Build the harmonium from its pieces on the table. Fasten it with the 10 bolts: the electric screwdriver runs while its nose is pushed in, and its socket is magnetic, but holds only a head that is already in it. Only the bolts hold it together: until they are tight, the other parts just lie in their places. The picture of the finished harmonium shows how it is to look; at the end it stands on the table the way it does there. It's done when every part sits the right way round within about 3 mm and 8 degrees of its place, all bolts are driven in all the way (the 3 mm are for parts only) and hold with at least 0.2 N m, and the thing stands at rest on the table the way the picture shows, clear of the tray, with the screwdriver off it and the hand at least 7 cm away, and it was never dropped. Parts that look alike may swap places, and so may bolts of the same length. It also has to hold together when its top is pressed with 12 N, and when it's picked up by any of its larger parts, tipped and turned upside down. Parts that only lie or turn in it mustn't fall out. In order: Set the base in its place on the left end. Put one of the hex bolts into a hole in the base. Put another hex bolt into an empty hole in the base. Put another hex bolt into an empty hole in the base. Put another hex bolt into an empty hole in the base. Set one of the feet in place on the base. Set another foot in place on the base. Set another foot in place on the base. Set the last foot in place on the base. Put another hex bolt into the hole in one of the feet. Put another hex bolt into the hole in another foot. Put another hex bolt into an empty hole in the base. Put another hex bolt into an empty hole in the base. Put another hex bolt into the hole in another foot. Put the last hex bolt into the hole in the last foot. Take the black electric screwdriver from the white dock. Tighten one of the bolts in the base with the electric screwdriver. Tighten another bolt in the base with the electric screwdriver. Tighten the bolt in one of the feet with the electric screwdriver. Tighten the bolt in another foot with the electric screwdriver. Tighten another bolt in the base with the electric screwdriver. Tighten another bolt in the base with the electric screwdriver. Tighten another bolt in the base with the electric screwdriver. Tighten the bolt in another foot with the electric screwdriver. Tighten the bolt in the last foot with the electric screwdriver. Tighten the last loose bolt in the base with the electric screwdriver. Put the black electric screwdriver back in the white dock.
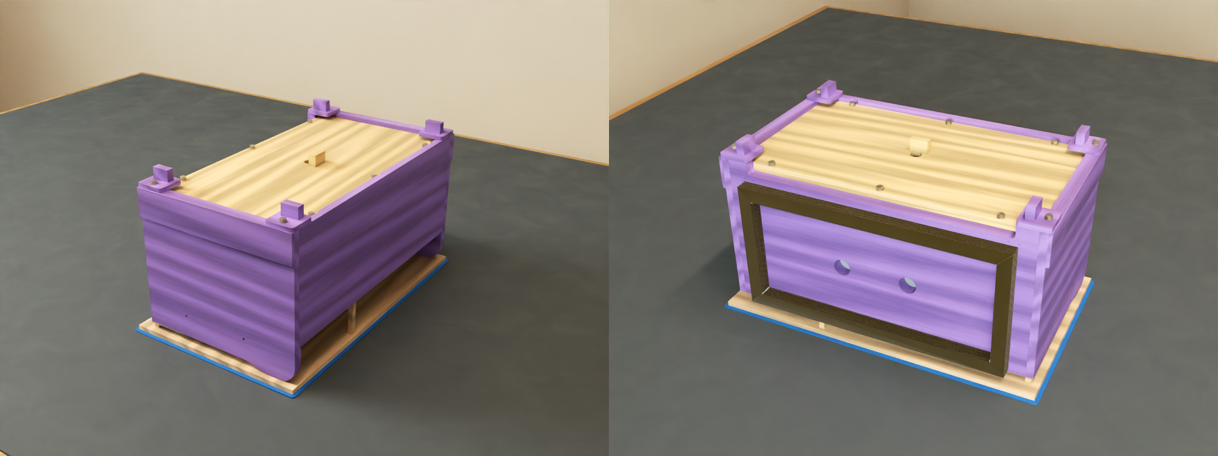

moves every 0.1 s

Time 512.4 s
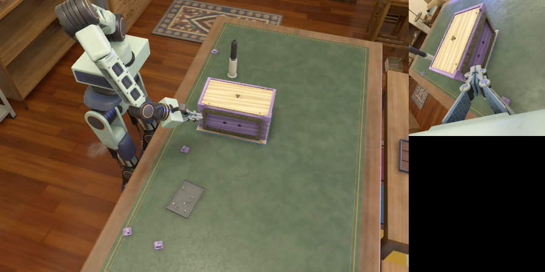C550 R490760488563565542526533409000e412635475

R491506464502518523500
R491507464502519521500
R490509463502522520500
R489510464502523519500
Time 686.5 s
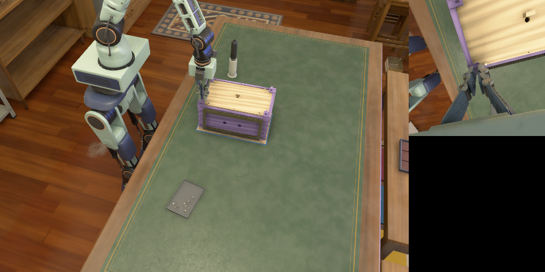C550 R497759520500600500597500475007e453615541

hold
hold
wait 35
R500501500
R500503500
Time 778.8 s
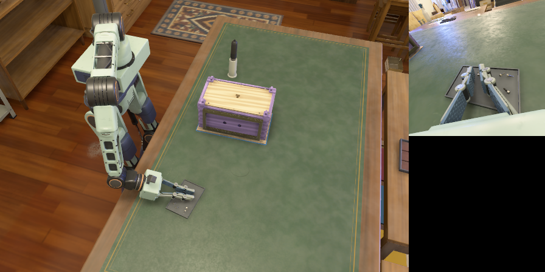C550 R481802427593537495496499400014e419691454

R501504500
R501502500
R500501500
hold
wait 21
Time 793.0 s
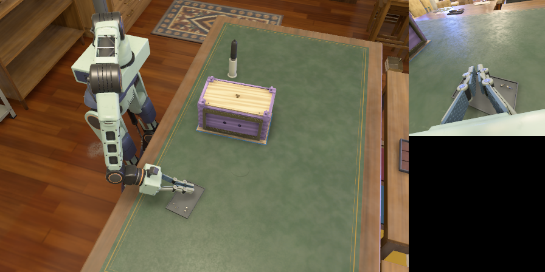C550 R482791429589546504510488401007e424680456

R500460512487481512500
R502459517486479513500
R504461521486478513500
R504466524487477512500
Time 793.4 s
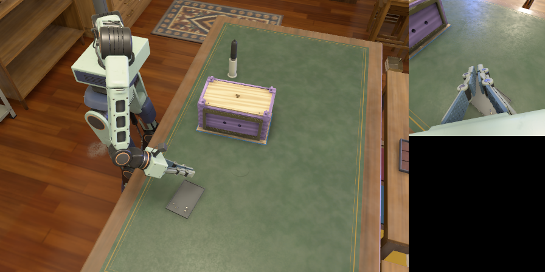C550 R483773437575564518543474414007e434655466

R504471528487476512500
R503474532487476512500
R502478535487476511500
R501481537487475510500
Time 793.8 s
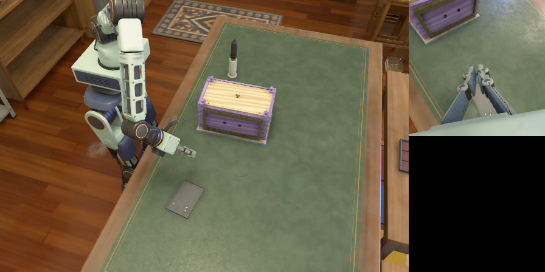C550 R484762452554580526574469441007e443637482

R502483537488475509500
R504484538488474508500
R504487539488474508500
R504490538488474507500
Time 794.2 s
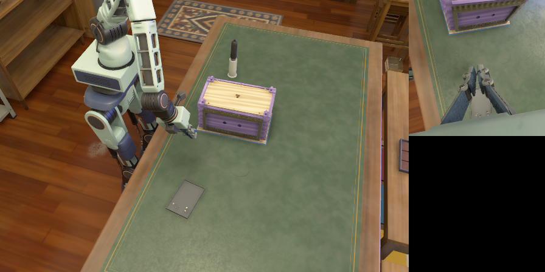C550 R486756469534590526593471480007e447625500

R504491539488473506500
R504492539489472505500
R505494537490472504500
R505496536490473504500
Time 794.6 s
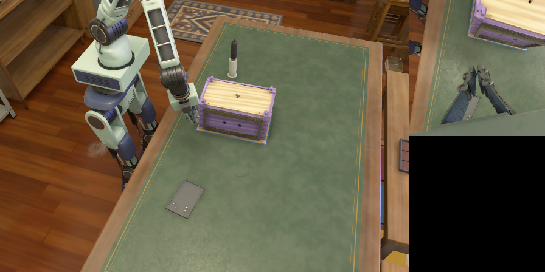C550 R487753486517596521594478525007e447617515

R504496536490473503500
R503496535490472502500
R503498534491472501500
R503500533492472501500
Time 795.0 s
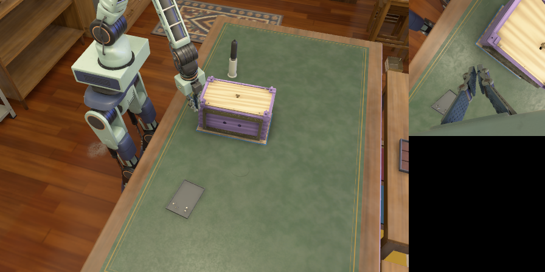C550 R488752500509599512579486560007e445613527

R503501532492472501500
R503501531493473500500
R504502530494474500500
R504504527494476500500
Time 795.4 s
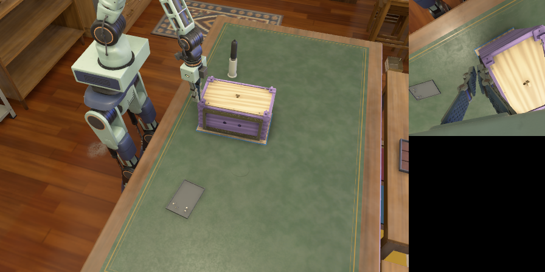C550 R489753515505600502543496590007e443611535

R503508522495480499500
R503511515497486499500
R501512508499492500500
R501511504500496500500
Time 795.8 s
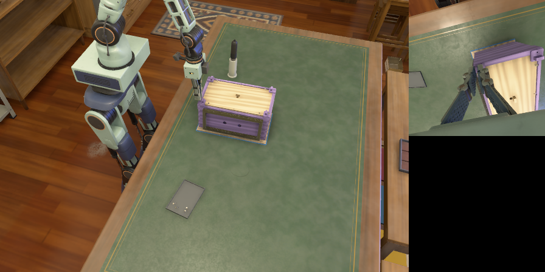C550 R490758521506600499525500597007e446612538

R500508502
R499504501
hold
R500500500
hold
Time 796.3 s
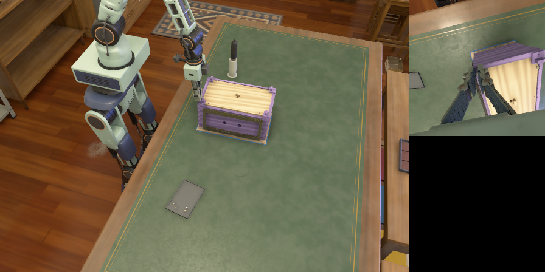C550 R490759522506600499525499597007e448613538

hold
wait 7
R500500500499500500500
hold
hold
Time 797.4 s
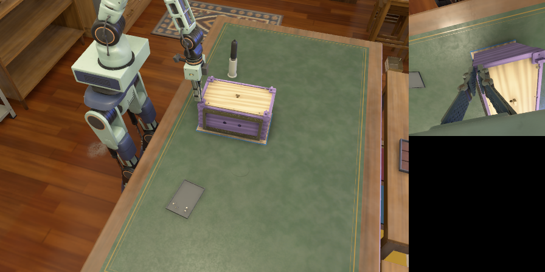C550 R490759522506600498524500597007e448613538

hold
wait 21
R500501501
R500502502
R499503502
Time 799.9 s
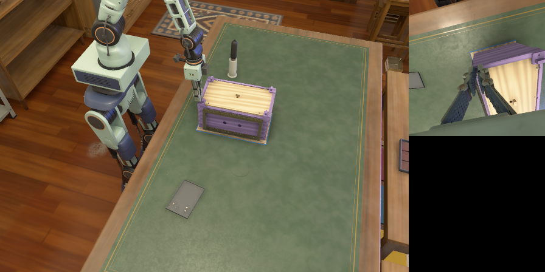C550 R490760522506600498525500597007e448613538

R499503502
R499502501
R499502501
R500502501
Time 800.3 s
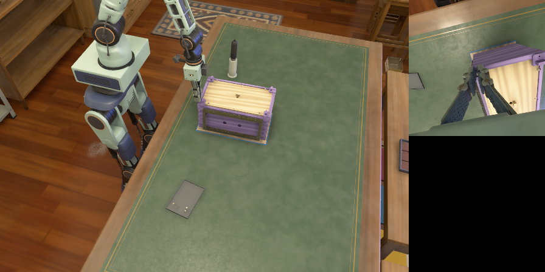C550 R489761522506600498525500597007e449613538

hold
R501501501
R501501501
hold
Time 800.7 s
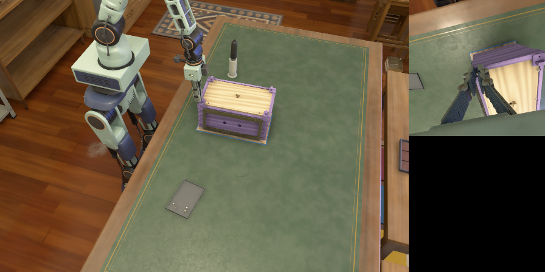C550 R490761523506600498525500597007e450613538

R501501501
hold
R500500501
R499500501
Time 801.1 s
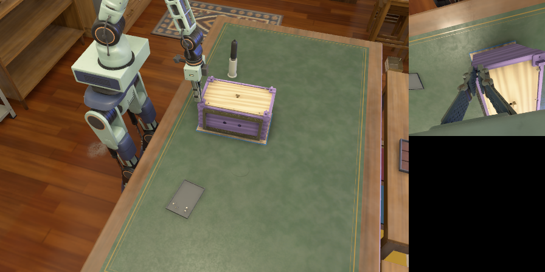C550 R490762523506600498525500597007e450614539

R499500500
hold
R500500499
hold
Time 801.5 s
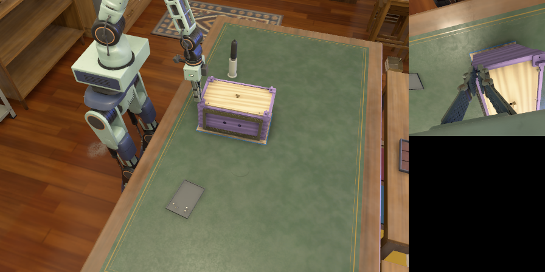C550 R489762523506600498524500597007e450613538

R501500499
hold
R501500500
hold
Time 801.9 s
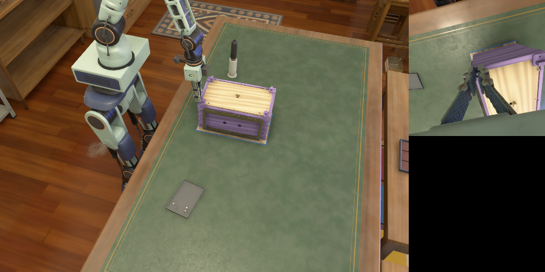C550 R490762523506600498525500597007e450614538

R500501501
hold
hold
hold
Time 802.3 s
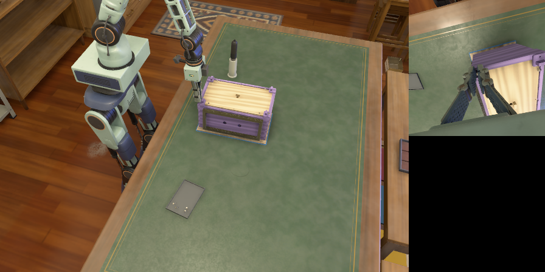C550 R490762523506600498525500597007e450614538

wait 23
R500501500
hold
hold
hold
R500501500
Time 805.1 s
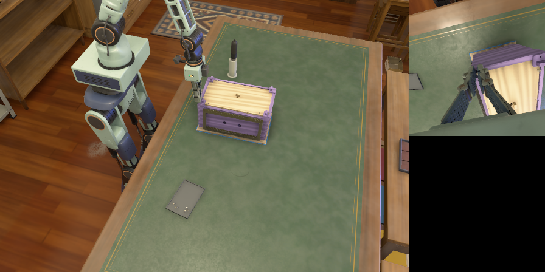C550 R490762523506600498525500597007e450614538

R500502500
hold
hold
hold
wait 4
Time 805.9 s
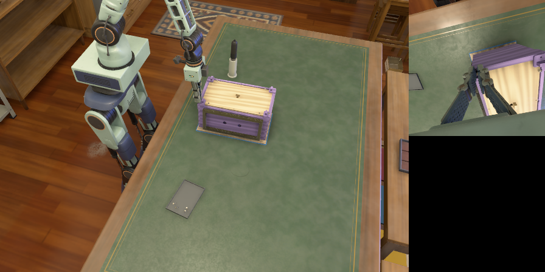C550 R490762523506600498525500597007e451614538

R500500500500500500504
hold
hold
hold
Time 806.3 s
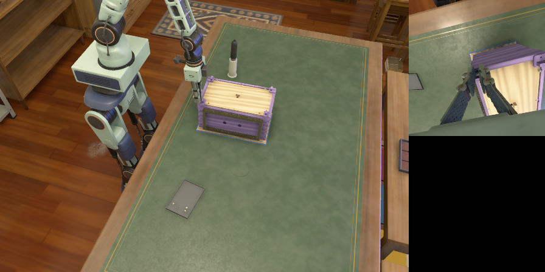C550 R490762523506600498525500597011e451614538

hold
hold
hold
hold
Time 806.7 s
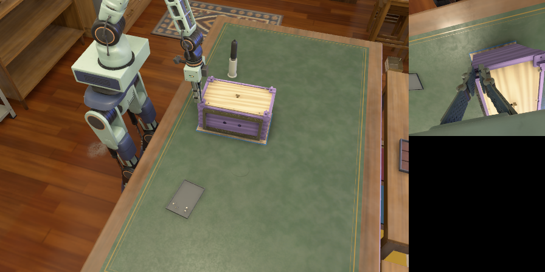C550 R490762523506600498525500597011e451614538

hold
hold
hold
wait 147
R500499500
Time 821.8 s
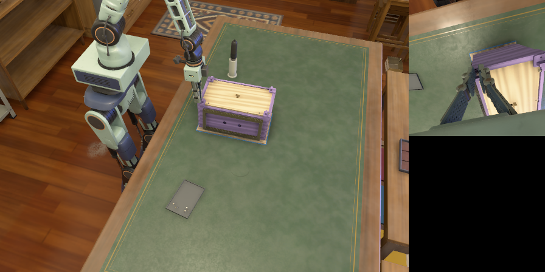C550 R490762523506600498525500597011e451614538

R500497500
R500493499
R499489495501501500500
R498486488501502500500
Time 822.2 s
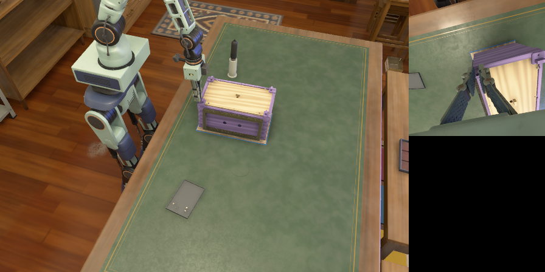C550 R489759521506600499526499597011e448613538

R498486478500505500500
R497490468500507501500
R496495458501508501500e501503487
R495499454501509501500
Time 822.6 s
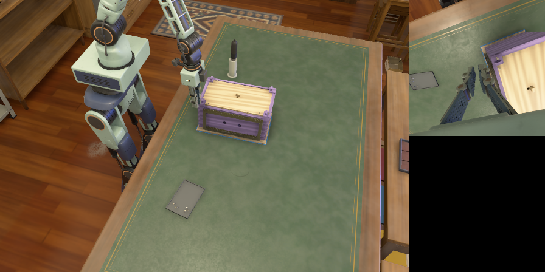C550 R488755506505600499536499593011e445612534

R495499451500510501500
R496499450500510501503
R497501451500510500500
R497504450500510500500
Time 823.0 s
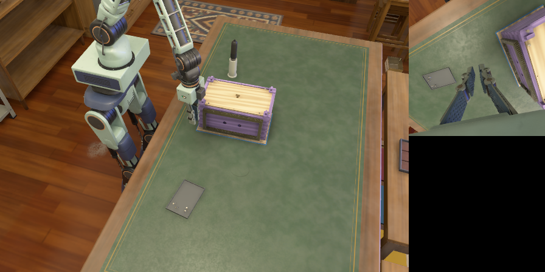C550 R486755484504600500550498587014e448615525

R497506451500509501500
R496508450500509501500
R495510451500510500500
R494511452500510500500
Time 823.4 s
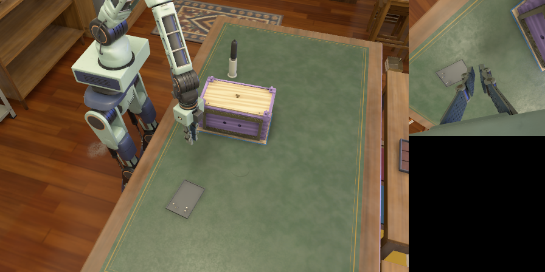C550 R485759462503600501562498578014e453622512

R493512452499510501500
R493514452499510501500
R494518454500510500500
R495522457500510500500
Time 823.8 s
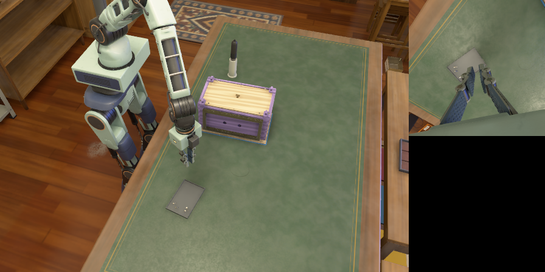C550 R482766441501600501573498568014e457633499

R495525460499509500500
R495528463499509500500
R496533467499510500500
R498538473499510500500
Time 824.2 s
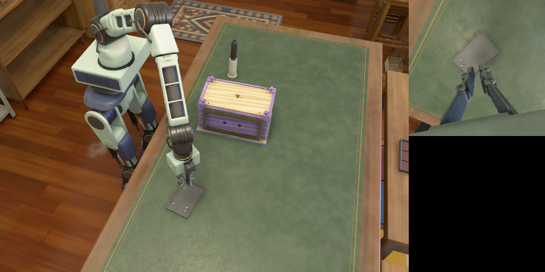C550 R480780425501600501583499556014e460648486

R499542479499509501500
R500541485499507500500
R501535492499505500500
R501525497499503500500
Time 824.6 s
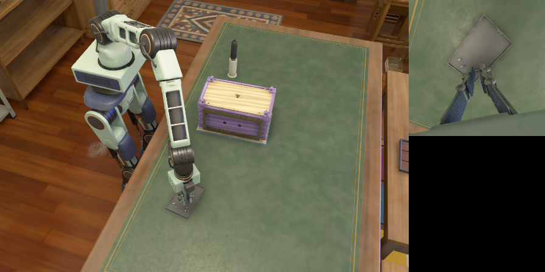C550 R480795420499600501587500549014e462664479

R501516499
R500509499
hold
hold
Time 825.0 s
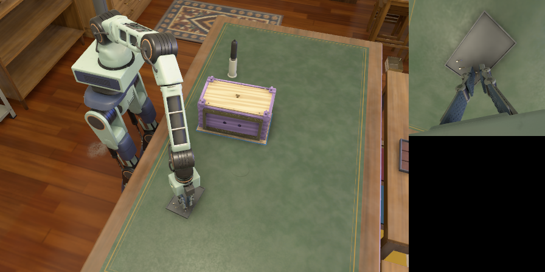C550 R480800419500600501588500548014e463668477

hold
hold
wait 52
R499502500500501500500
R499504500500502500500
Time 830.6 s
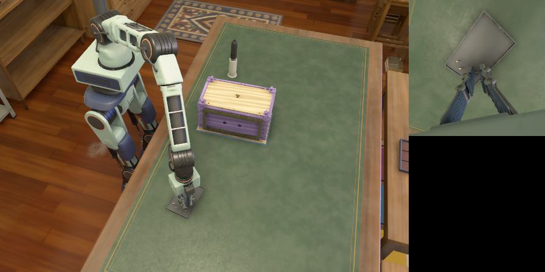C550 R480800420500600500588500547014e463667477

R498506500500502500500
R498507499500502500500
R499505499
R499503500
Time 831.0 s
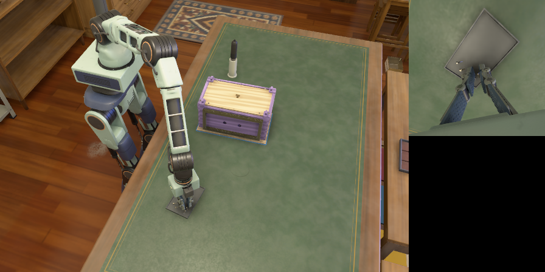C550 R480802419500600501589500545014e463669477

hold
R500501501
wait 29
R500501500
hold
hold
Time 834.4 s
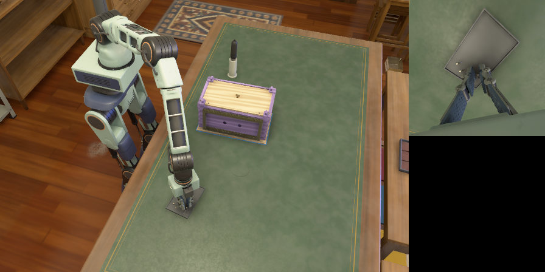C550 R479803419500600501589500545014e463670477

R500501499500500500493
R500501499500500500493
R500501500500500500489
hold
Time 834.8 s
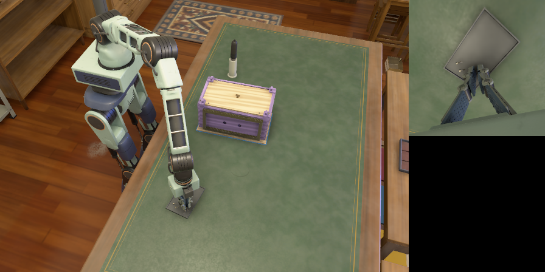C550 R479803419500600500589500545006e463670477

hold
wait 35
R500499500
R500496500
R500487501502501499500
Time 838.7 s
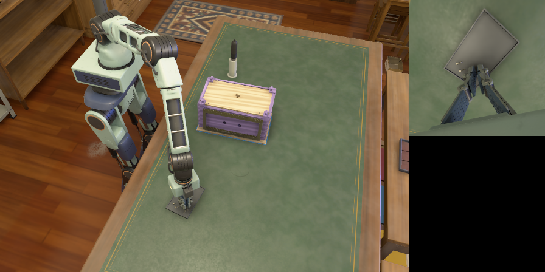C550 R480802419500600501589500545006e463669477

R501477502504502499500e498488503
R503467505508504498500
R506461511512506498500
R508459517515507498500
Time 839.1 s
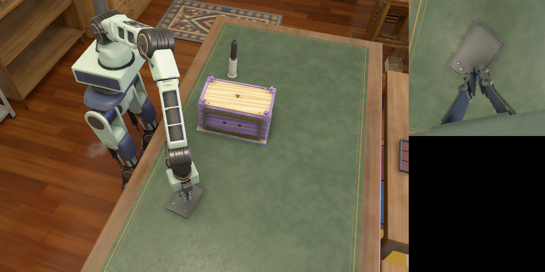C550 R481789422503599511592493539006e460662477

R511460524517508497500
R515463530518509497500
R518466535518509498500
R522469538518508499500
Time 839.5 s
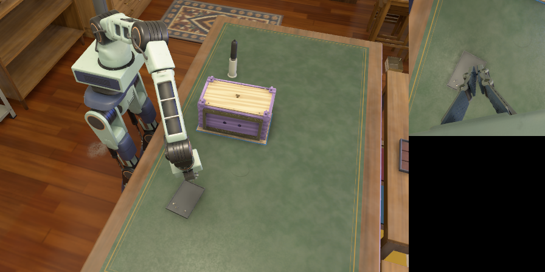C550 R486774432509595532595483526006e457657478

R523472540519508499500
R523478541519508500500
R522483542519507500500
R522487544519507500500
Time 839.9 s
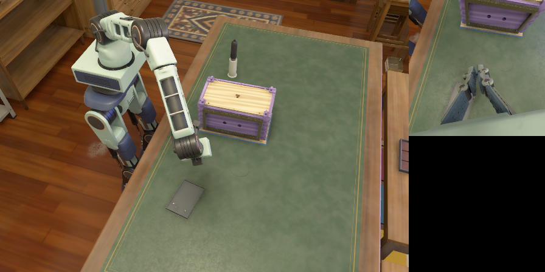C550 R496762449514583554597477509006e457656478

R522489545519507501500
R523489545519506502500
R524490546519506502500
R524493545519506502500e510512502
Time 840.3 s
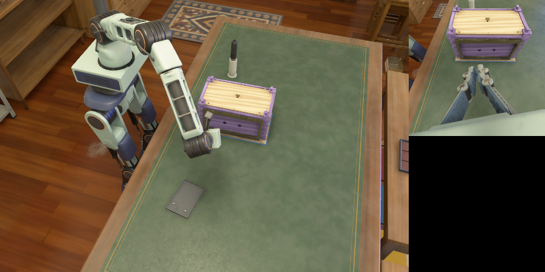C550 R506757469519565573598480493006e460659479

R524496544519505502500
R525497544519504502500
R525498545519504503500
R524501544518504503500
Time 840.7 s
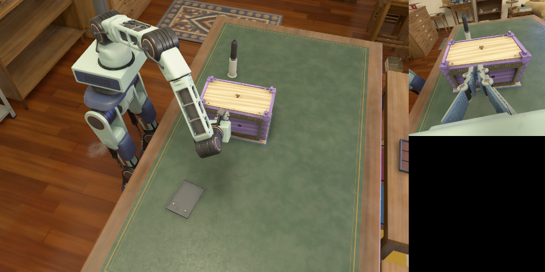C550 R518755491523540589597489480006e465666479

R522504541517504503500
R517506533514503502500
R512508525511502502500
R508511516506501501500
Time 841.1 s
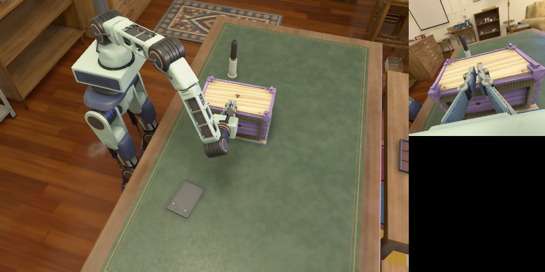C550 R526758506525520595597498474006e469676480

R505512508503500500500
R502510502
R500507501500501500500
R500503500
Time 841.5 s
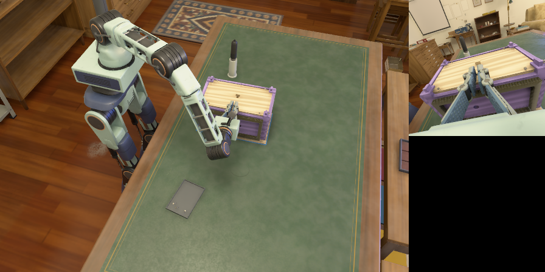C550 R528762508526518595597499474006e470681479

hold
hold
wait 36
R500501500
hold
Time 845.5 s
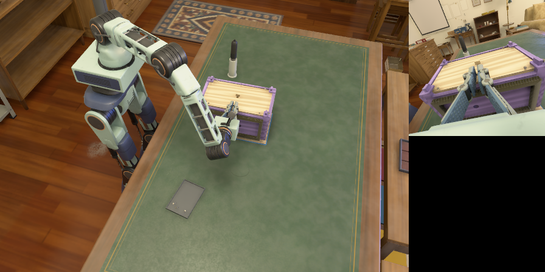C550 R528762508526518595596499474006e470681479

R499501499
R499501499
R500502499
hold
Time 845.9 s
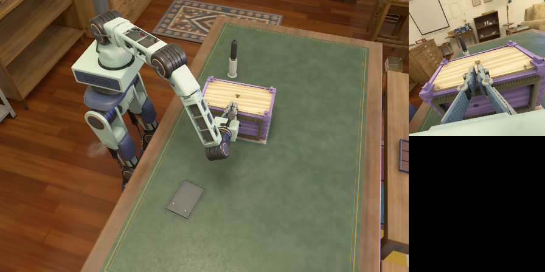C550 R527763508526518595596499474006e469682479

R500502500
hold
R501501500
R502501499
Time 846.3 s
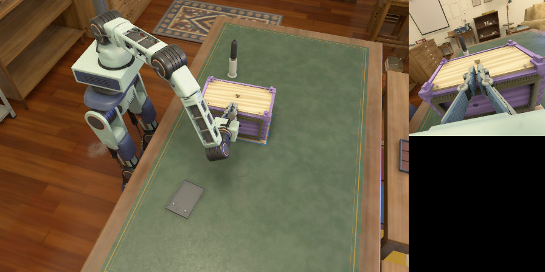C550 R527763508526518595596499474006e470682479

R502501500
hold
R500500501
R499500501
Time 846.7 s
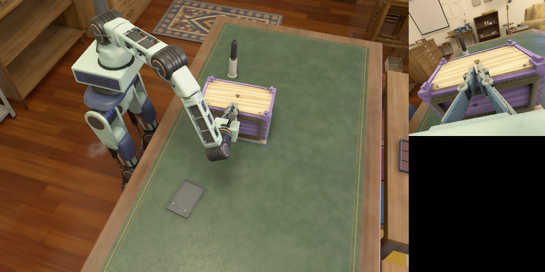C550 R528763508526518595596499474006e470683479

hold
R499500500
R499500499
hold
